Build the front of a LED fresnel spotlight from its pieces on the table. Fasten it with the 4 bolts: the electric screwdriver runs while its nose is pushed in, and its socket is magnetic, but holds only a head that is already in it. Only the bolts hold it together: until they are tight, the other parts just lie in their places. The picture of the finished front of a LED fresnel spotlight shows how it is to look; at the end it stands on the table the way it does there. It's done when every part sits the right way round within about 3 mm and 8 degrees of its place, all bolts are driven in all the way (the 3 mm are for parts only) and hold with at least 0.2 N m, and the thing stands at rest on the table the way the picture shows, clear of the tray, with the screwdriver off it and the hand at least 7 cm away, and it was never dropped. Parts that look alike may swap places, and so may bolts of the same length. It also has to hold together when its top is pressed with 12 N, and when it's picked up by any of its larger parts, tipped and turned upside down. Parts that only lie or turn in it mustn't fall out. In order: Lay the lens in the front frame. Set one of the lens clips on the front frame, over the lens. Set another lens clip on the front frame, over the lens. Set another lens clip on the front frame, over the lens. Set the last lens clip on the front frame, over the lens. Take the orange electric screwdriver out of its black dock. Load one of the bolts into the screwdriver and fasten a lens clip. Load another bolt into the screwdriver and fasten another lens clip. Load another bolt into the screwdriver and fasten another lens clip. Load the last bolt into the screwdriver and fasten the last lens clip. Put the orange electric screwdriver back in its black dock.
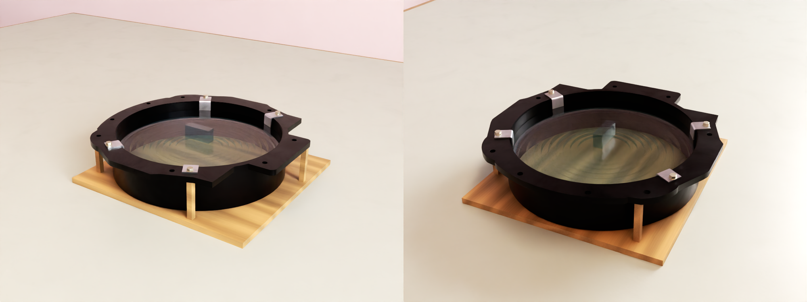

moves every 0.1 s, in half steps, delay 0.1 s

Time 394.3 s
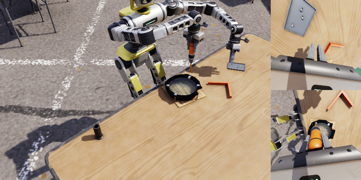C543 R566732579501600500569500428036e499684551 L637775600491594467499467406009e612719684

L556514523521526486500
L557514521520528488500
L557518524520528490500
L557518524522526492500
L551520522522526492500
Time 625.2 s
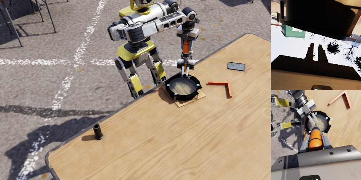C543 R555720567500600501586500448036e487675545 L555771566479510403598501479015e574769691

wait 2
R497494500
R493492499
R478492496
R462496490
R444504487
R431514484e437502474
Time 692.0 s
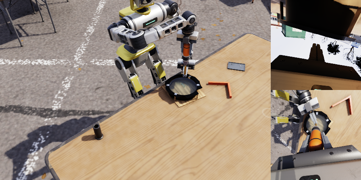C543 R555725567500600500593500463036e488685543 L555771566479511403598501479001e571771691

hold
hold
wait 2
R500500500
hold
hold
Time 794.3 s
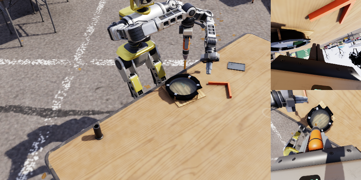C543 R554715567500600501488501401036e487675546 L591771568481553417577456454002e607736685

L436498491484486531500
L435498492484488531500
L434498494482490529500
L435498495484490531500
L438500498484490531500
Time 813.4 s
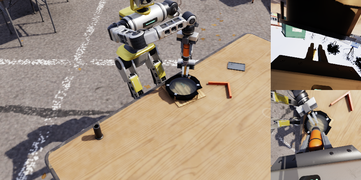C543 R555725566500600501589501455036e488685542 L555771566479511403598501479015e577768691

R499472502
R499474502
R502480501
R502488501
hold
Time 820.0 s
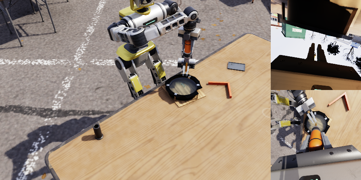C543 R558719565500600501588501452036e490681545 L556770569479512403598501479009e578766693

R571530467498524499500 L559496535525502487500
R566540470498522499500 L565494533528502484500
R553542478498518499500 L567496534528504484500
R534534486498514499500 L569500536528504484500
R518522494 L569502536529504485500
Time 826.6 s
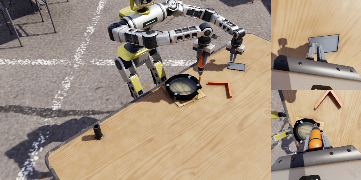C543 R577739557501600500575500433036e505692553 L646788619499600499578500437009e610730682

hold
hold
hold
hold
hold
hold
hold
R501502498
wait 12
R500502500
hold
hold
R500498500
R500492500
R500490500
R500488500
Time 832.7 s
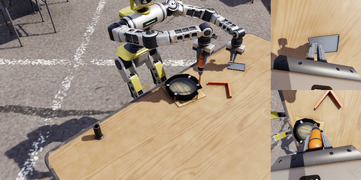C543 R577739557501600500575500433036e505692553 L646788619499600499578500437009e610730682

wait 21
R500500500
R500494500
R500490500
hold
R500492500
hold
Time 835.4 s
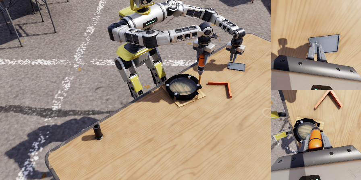C543 R577738557500600500575500433036e505691553 L646788619499600499578500437009e610730682

hold
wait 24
R500500500
R498502499
R497504500
R499502502
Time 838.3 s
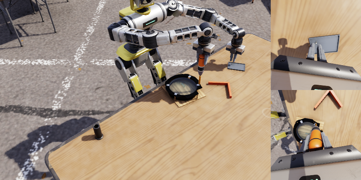C543 R577739557501600500575500433036e505692553 L646788619499600499578500437009e610730682

hold
R502500501
hold
hold
hold
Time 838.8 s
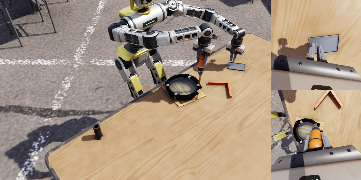C543 R577739557500600500575500433036e505692553 L646788619499600499578500437009e610730682

hold
hold
hold
hold
hold
hold
hold
hold
hold
hold
hold
hold
hold
hold
hold
hold
hold
hold
hold
hold
hold
R500498500
R500500500
R500504500
hold
hold
R500500500
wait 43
R500502500
R500506500
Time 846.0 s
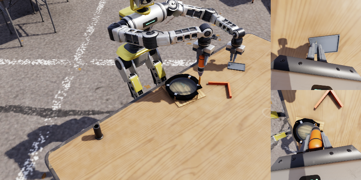C543 R577740557500600500575500433036e505692553 L646788619499600499578500437009e610730682

R500508500
R500508500
R500508500
R500510500
hold
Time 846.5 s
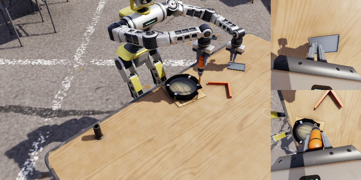C543 R577741557501600500575500433036e505693553 L646788619499600499578500437009e610730682

hold
R500508500
R500510500
hold
R500510500
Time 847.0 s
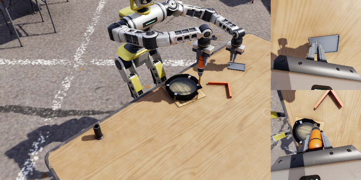C543 R577741557501600500575500433036e505693553 L646788619499600499578500437009e610730682

hold
hold
R501512498
hold
hold
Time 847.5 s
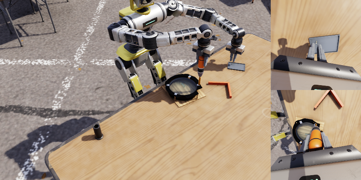C543 R577742557501600500575500433036e505693553 L646788619500600499578500437009e610730682

hold
hold
hold
hold
hold
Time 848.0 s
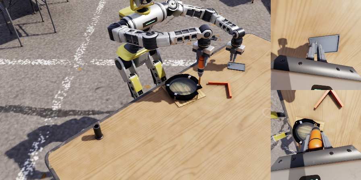C543 R577742557501600500575500433036e505693553 L646788619499600499578500437009e610730682

R500512500
hold
hold
hold
hold
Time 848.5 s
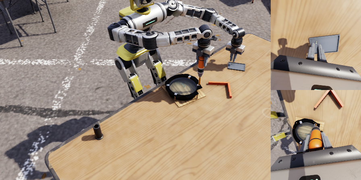C543 R577742557501600500575500434036e504693553 L646788619500600499578500437009e610730682

hold
hold
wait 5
R500504500
R500496500
R500486500
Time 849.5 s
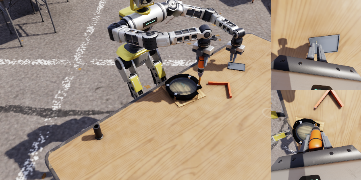C543 R577742557501600500575500433036e504693553 L646788619499600499578500437009e610730682

R499480502
R499464502
R499454502
R500460500
R501470498
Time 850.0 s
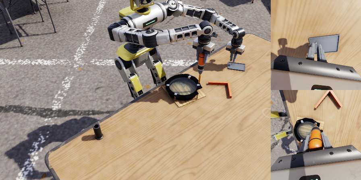C543 R576736557500600500575500433036e505690554 L646788619499600499578500437009e610730682

R500482500
hold
hold
hold
hold
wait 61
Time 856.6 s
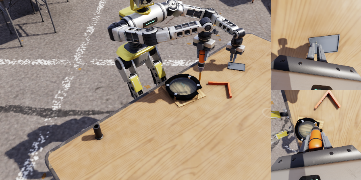C543 R576732557500600500575500433036e505688555 L646788619499600499578500437009e610730682

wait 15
L500502500
L498510499
L498518499
L500524500
L500526500
L500522500
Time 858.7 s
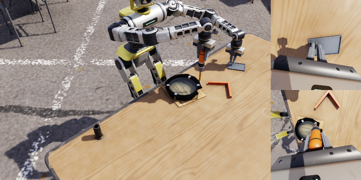C543 R576732557500600500575500433036e505688555 L646792619499600499578500437009e609732681

L500516500
L502512501
L502508501
hold
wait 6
L500500500500500500497
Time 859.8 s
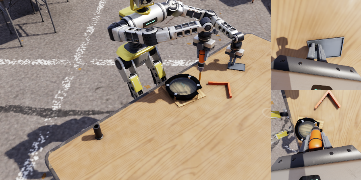C543 R576732557500600500575500433036e505688555 L646795619500600499578500437009e609733681

hold
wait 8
L500498500
L500492500
L498488496
L494490488502498501500
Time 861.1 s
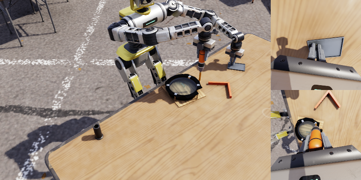C543 R577732557500600500575500433036e505688555 L646795619499600499578500437006e609733681

L494496482
L495504486
L496510495
L498510499
L500506500
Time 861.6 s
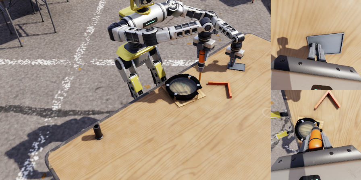C543 R576732557500600500575500433036e505688555 L645795616499600500578501438006e609733678

hold
hold
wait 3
L500500500500500500505
hold
hold
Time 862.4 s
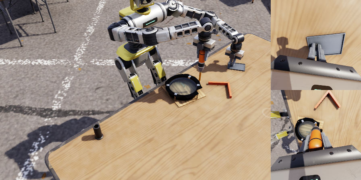C543 R576731557500600500575500433036e505688555 L645795616499600500578501438011e609734678

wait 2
L500496500
L500492500
L500482503
L504476505498500499503
L507474508498500499503
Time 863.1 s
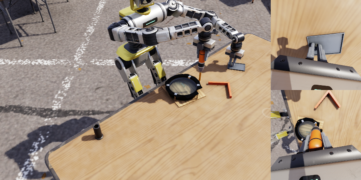C543 R577732557500600500575500433036e505688555 L645793616499600500578501438011e609733678

L507476511500500500497
L505482509
L505490506500500500497
L505496504
hold
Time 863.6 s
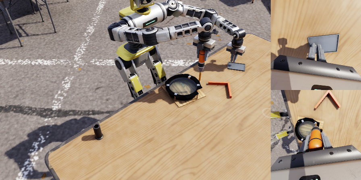C543 R576732557500600500575500433036e505688555 L646788618499600500578500438007e610731680

hold
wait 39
L500502500
L500510500
L499518502
L499524502500498500500
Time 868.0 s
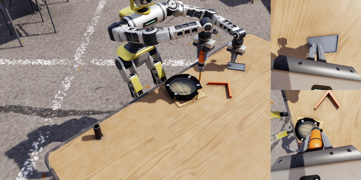C543 R576732557500600500575500433036e505688555 L647789618499600500578500438007e610731680

L500526500
L500522500
L498516499
L500510500
L500506500
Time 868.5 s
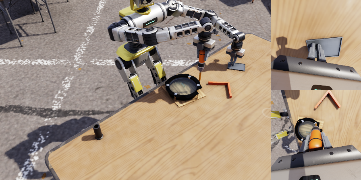C543 R577732557500600500575500433036e505688555 L647795618499600500579500438007e609733679

hold
hold
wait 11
L500500500500500500497
hold
L499500502500500500497
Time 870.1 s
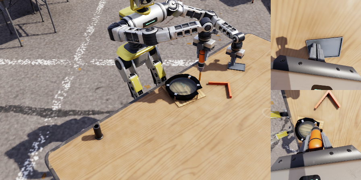C543 R576732557500600500575500433036e505688555 L647795618500600500579500438002e609733679

L500500500
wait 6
L500496500
L499488502
L499476502
L500470500
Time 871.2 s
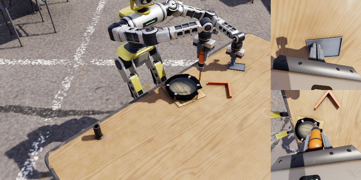C543 R577732557500600500575500433036e505688555 L647794618500600500579500438002e609733680

L500474500
L500480500
L500488500
hold
hold
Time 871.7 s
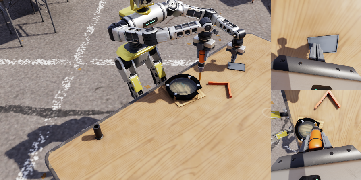C543 R576732557500600500575500433036e505688555 L647788618500600500579500438002e610731680

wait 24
R500494500500502500500 L500496500
R497490500 L500490497497498500500
R495482504500508500500 L498484483493498502500
R489476504500516500500 L494476462488496503500
R484472508500524500500 L487472439481494505500
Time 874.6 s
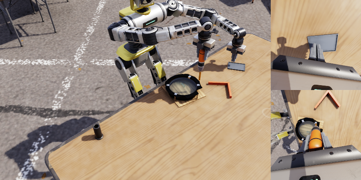C543 R576730557500600500573500431036e505687555 L647787617499600497579499439002e610730680

R478474508500530500500 L481472420475492506500
R476476512500534500500 L477474409469490507500
R476478512500534500500 L470476408468490508500
R476478512500534500500 L463478411468492508500
R476478512500534500500 L455478414469492511500
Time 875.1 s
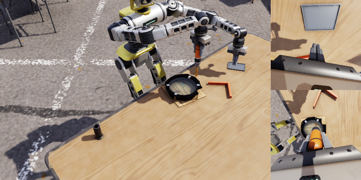C543 R571724559500600500551500414036e500683552 L641779596494596474584491447002e610732673

R476480512500534500500e483494486 L447478418469490511500
R476480512500534500500 L439480422469490511500
R475480513500534500500 L431482429469492511500
R473480512502536501500 L425484437467492513500
R473482512500536500500 L421484446467492513500
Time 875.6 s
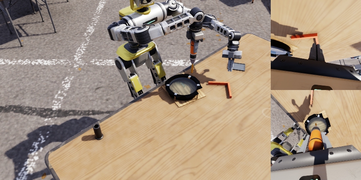C543 R564719563501600500520500402036e495681548 L626774574488584447589486458002e607737670

R475484513500534500500 L415486456469492514500
R475486513500532500500 L410488466469494514500
R475486513500530500500 L407492473469494514500
R479488511500526500500 L404494481469494514500
R484492508500518500500 L403496488469494517500
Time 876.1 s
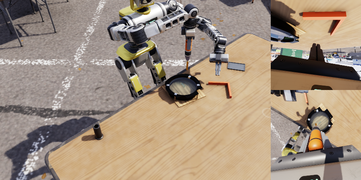C543 R557715566501600500489500401036e489678546 L603770562484563424594487469002e602747675

R492494504502510501500 L402498495469496517500
R496496502 L403500501469496517500
R499498502500502500500 L404500506469496517500
R500498500 L406502513469496517500
L411502517471498515500
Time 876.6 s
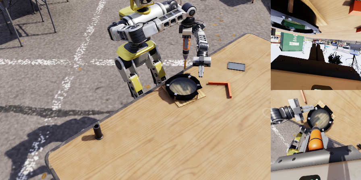C543 R554715567500600500479500402036e488677545 L576770561480536409597494476002e590759683

L415504518472498513500
L429502516477498513500
L449502513483500509500
L471502508491500505500
L489502504
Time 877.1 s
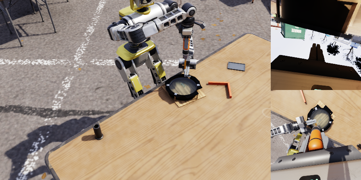C543 R554715567500600500479500402036e488677545 L556770566479511403598500479002e574769691

L497500500
hold
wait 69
R500500500
R500508500
R501518498
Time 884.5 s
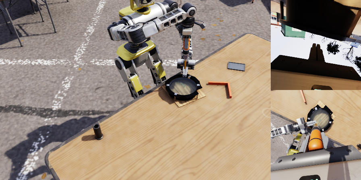C543 R555715567500600500479500402036e488677545 L555771566479510403598501479002e573770691

R501528498
R501532498
R500528500
R500520500
R499510502
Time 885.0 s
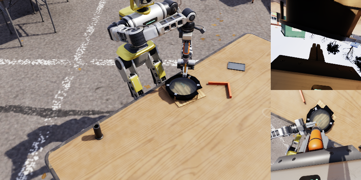C543 R555722566500600500479500402036e488681543 L555771566479510403598501479002e573770691

R499504502 L500498500
hold
hold
R500498500
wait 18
R500500500
R500502500
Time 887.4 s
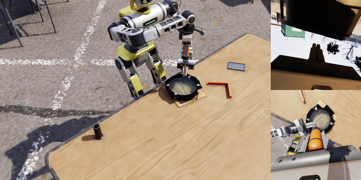C543 R555724567500600500479500402036e488682543 L555771566479510403598501479002e573770691

R500504500
R500506500500496500500
R500504500500464500500
R500502500500422500500
R500502500500400500500
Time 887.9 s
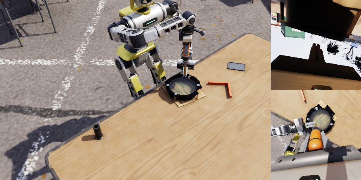C543 R555726567500600500490500400036e488683543 L555771566479511403598501479001e573770691

R499502502501394498500
R497502500501392498500 L500496500497500500500
R498502499501392498500
R500502500500394500500
R500502500500400500500e499492502
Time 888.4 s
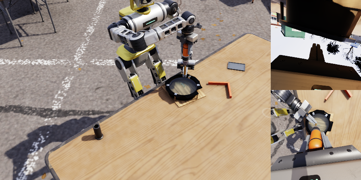C543 R555726567501600501577500436036e488687542 L555771566479510403598501479001e573770691

R500500500500464500500e492478504
R499500502500544500500
R499502502500556500500
R500502500500526500500
hold
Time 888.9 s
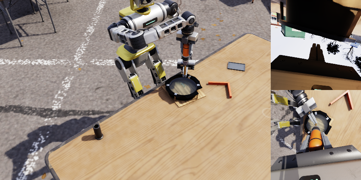C543 R555726567500600501586500449036e488684542 L555771566479510403598501479002e573770691

hold
hold
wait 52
R500500500500524500500
R500500500500566500500
R500500500500596500500
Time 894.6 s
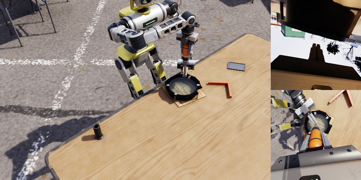C543 R555726566500600501581500441036e487684542 L555771566479510403598501479002e573770691

R500500500500604500500e495480504
R500500500500606500500
R499500502500608500500
R499500502500608500500
R500498500500606500500
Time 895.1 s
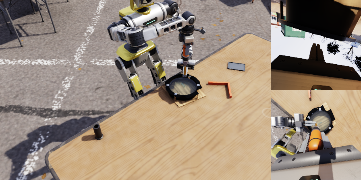C543 R555726566501600500498500400036e486679543 L555771566479510403598501479001e573770691

hold
R500500500500476500500
R500500500500440500500
R500498500500464500500
R500498500
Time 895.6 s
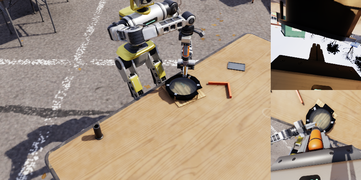C543 R555726566500600500475501403036e486679544 L555771566479510403598501479001e573770691

hold
hold
hold
hold
hold
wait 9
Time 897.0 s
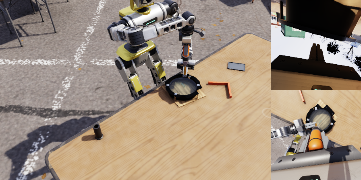C543 R555726566500600501479501402036e486679543 L555771566479510403598501479001e573770691

hold
hold
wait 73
L499500502500500500514
hold
L500500500
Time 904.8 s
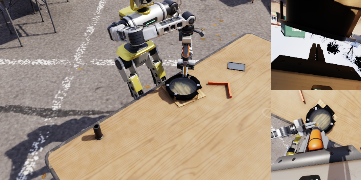C543 R555726566500600501479501402036e486679543 L555771566479510403598501479015e573770691

hold
hold
R500492500
R500486500
R499476502
R499472502
